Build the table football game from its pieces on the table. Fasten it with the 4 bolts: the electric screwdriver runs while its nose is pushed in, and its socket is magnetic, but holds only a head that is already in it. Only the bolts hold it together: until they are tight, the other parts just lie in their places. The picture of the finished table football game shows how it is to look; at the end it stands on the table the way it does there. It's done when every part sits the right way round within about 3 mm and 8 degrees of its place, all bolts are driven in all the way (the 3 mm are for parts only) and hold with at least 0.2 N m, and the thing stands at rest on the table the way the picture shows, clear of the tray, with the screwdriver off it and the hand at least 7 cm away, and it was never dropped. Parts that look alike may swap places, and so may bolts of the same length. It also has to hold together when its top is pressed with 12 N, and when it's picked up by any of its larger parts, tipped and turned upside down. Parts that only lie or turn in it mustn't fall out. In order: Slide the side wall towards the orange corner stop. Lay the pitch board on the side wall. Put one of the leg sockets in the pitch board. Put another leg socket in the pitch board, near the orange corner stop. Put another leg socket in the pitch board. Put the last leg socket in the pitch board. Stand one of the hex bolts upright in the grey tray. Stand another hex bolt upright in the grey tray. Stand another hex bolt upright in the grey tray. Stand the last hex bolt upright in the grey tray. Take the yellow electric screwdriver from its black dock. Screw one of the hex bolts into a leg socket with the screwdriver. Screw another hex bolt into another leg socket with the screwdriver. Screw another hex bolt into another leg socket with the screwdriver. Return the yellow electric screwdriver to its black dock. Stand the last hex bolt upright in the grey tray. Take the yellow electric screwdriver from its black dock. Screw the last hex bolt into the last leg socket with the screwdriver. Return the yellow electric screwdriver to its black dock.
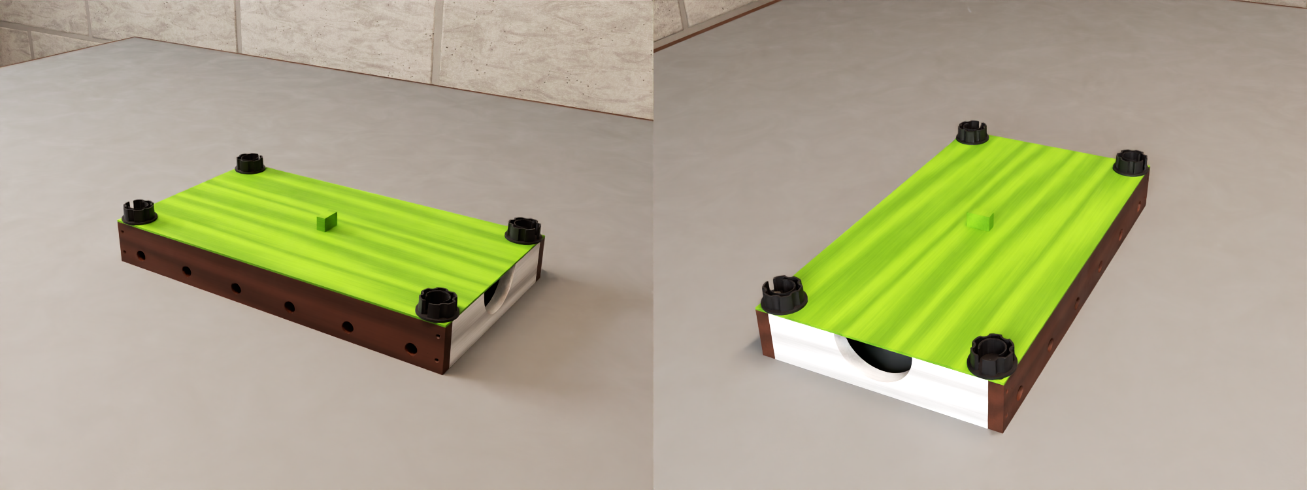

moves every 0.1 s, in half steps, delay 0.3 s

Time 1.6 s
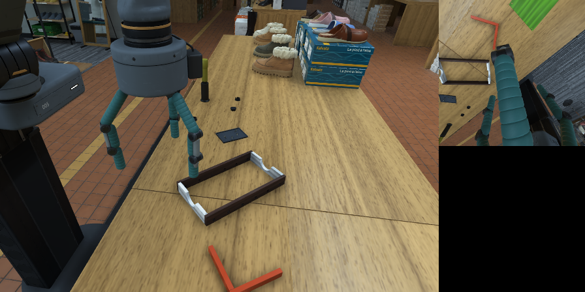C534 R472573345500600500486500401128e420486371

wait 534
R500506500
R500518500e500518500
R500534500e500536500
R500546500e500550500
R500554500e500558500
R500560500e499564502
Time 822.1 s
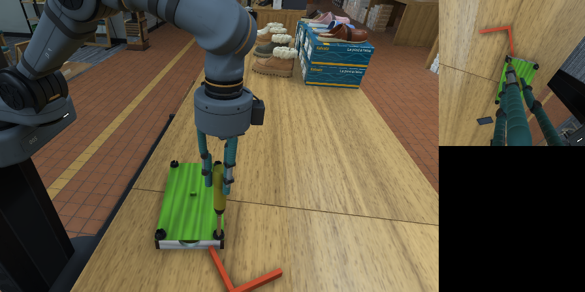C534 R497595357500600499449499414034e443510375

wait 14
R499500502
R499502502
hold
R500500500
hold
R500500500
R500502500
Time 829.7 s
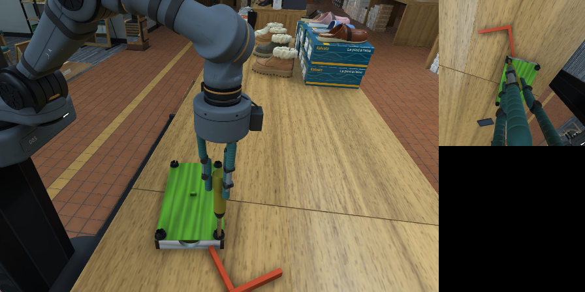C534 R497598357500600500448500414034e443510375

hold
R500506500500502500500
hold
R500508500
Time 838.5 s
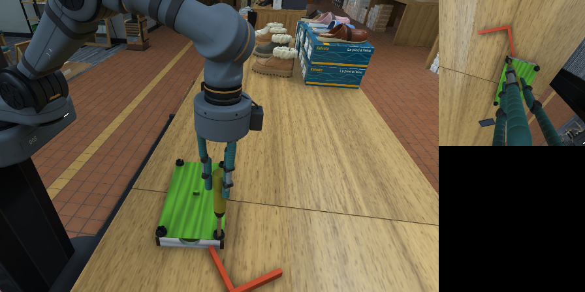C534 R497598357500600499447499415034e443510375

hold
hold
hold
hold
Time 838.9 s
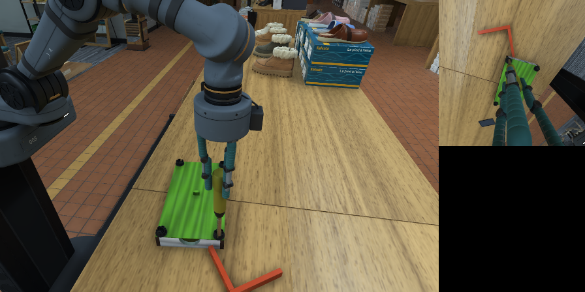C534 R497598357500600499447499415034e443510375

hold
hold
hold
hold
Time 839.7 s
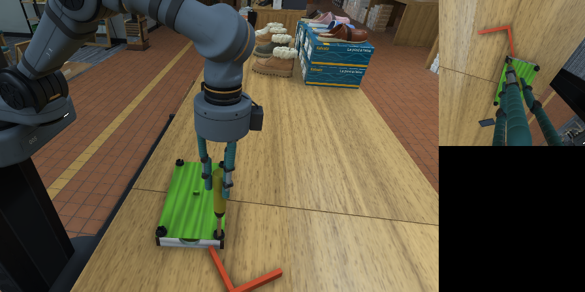C534 R497598357500600499447499415034e443510375

hold
hold
hold
R501502498
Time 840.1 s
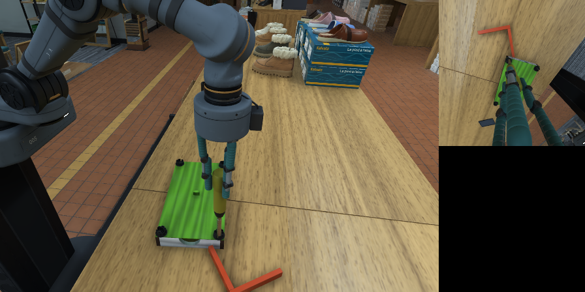C534 R497598357500600499447499415034e443510375

R501502504496500501500
R500502515489500501500
R500502527483500501500
R502502534477500501500
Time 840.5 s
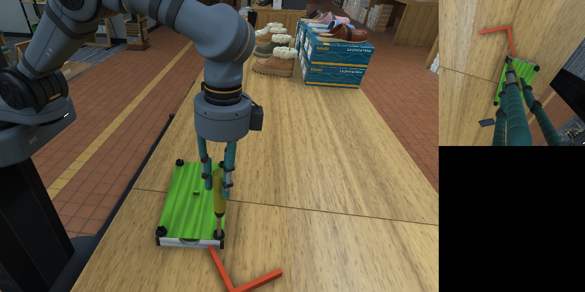C534 R497598357500600499447499415034e443510375

R503506537474500502500
R503508539474500502500
R501510538475500500500
R501512538475500500500
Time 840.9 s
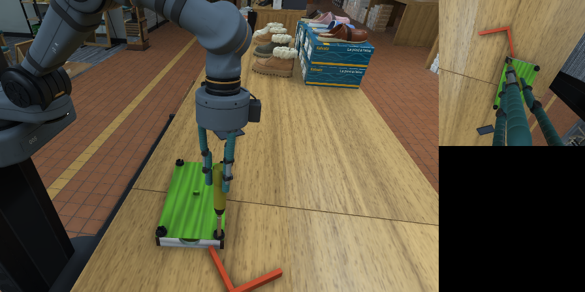C534 R497598362500599487446489416034e443508384

R502512532477500501500
R502512526481500500500
R502512520487500500500
R500510513492500500500
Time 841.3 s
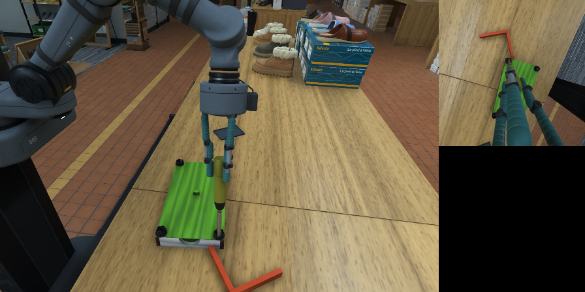C534 R497600371499595468446472420034e444508398

R500506508494500500500
R499500504
R499496502
R499492502
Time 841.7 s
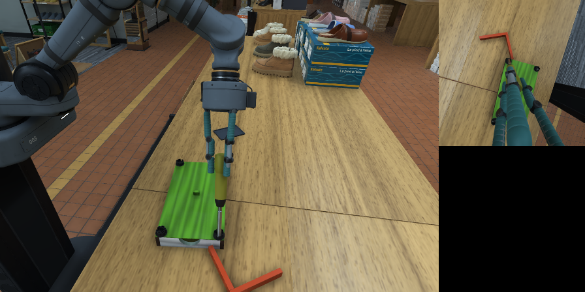C534 R498602376498590456446462425034e446510406

R499484504502500501500
R500474506
R501466498506500500500
R501462484515500498500
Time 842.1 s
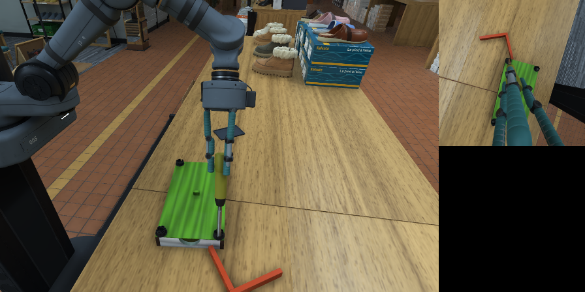C534 R498602376498590455446461425034e446510407

R499460470523500499500
R499462464525500500500
R499468468521500498500
R500478479513500500500
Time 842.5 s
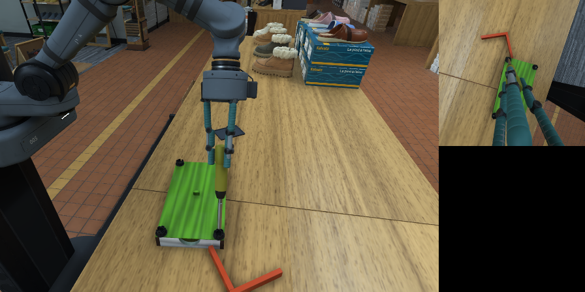C534 R498595376498592461447466423034e444507404

R499486489506500500500
hold
hold
R500498500
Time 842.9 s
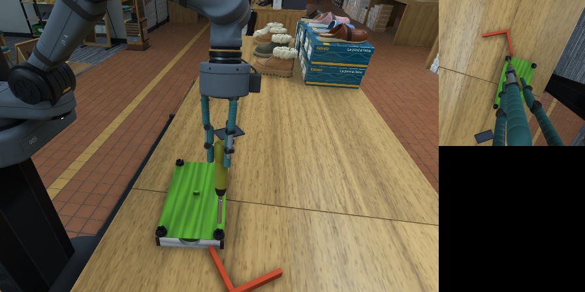C534 R498589369499597476447479418034e441505394

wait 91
B500501500
B500506500
B500515500
B500523500
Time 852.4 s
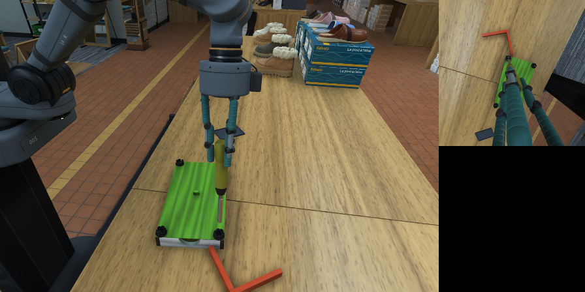C534 R498588369499597477447480418034e441505393

B500531500
B500538501
B500545501
B500551500
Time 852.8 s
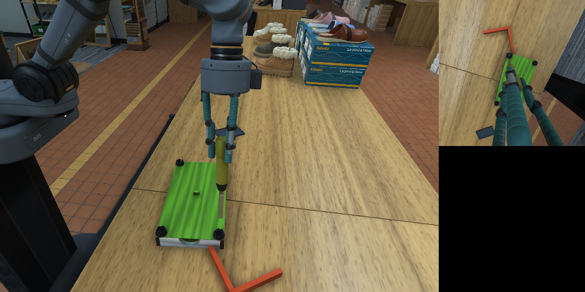C534 R498588374499597477447480418034e442505398

B500557500
B500561500
B500565501
B500569501
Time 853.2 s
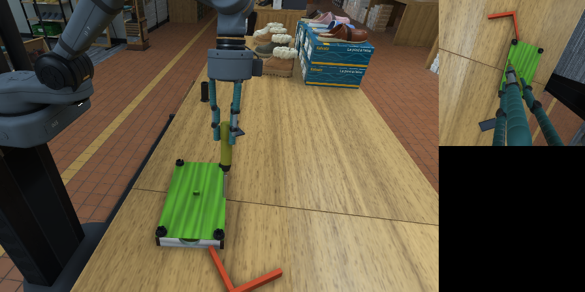C534 R501588393499597477447480418034e444505417

B500571501
B500571500
B500572500
B500571500
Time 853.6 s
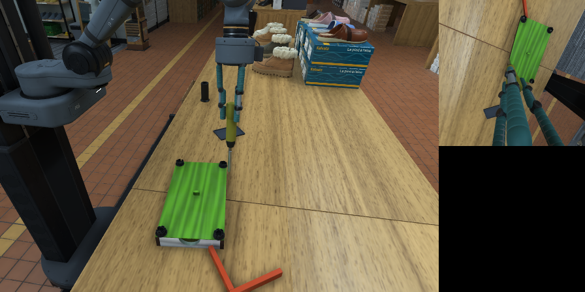C534 R505588421499597477447480418034e448505445

B500569501
B500566501
B500563501
B500559500
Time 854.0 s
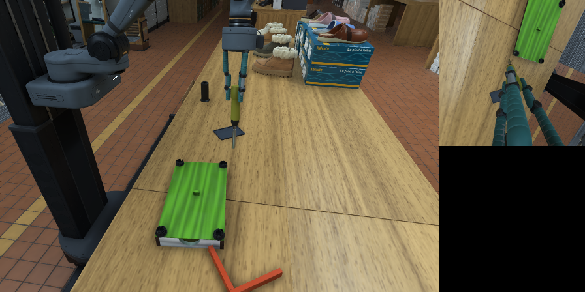C534 R509588452499597477447480418034e452505476

B500554500
B500548500
B500541500
B500534500
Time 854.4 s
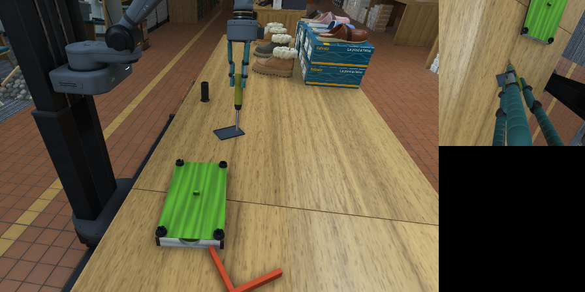C534 R513588480499597477447480418034e456505503

B500527501
B500519501
B500511500
hold
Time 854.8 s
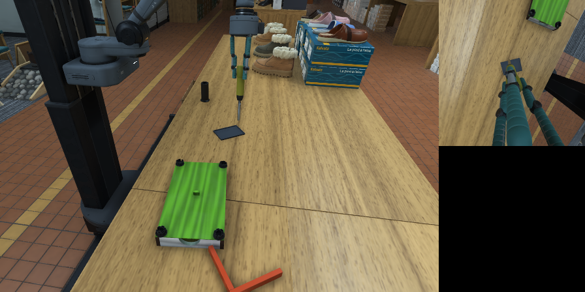C534 R516588498499597477447480418034e459505521

hold
hold
hold
hold
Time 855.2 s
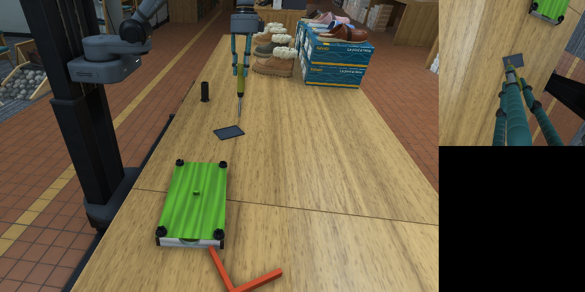C534 R516588504499597477447480417034e459505527

hold
hold
hold
hold
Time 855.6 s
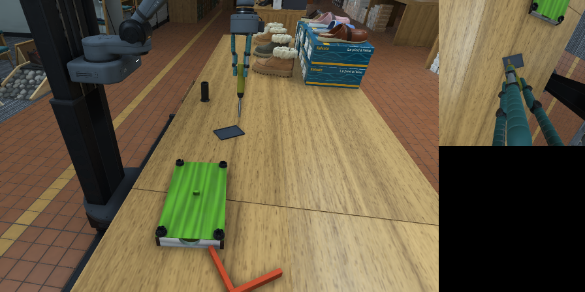C534 R516588503499597477447480417034e459505527

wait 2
R499498502
R495496509
R490494520502500501500
R479490542
R466488561504500499500
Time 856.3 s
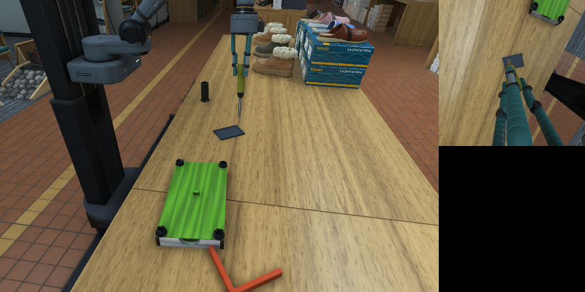C534 R516588503499597477447480417034e459505527

R457484579506500500500
R453480584508500500500
R453482584508500502500
R453486582506500502500
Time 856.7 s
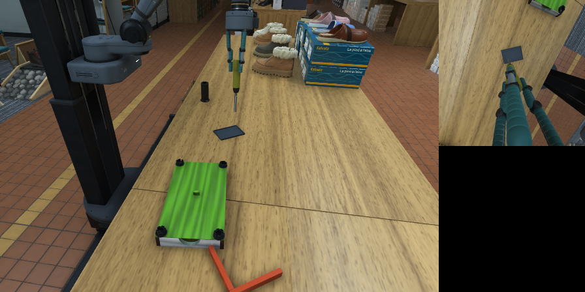C534 R511586513500598479447483417034e455501531

R456486581506500502500
R457484579508500500500
R457486579508502500500
R453486577508502502500
